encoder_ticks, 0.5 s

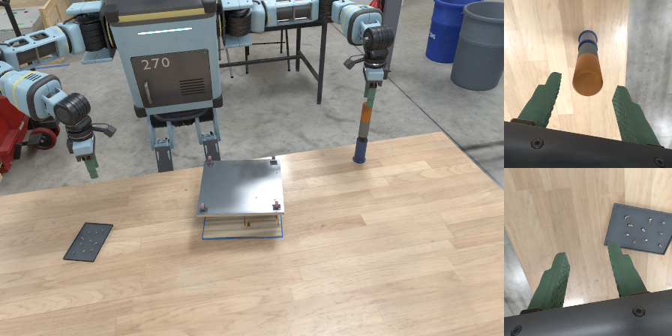R joints 110 55 -108 114 -93 76 -36, 422 -269 192, 0 0 -100, 100 9 0, 42. L joints 84 96 -72 91 -88 87 -111, 333 638 258, 0 0 -100, -96 29 0, 56. Torso joints 486. Base. Camera 1445 56 927, -77 12 -62, 18 98 -4
3298,2673,815,3344,988,2913,1637,42,3004,3135,1232,3086,1046,3043,788,56,486,0,0,2048

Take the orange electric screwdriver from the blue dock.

3298,2672,815,3344,988,2913,1637,42,2979,3133,1210,3086,1046,2997,790,56,486,0,0,2048
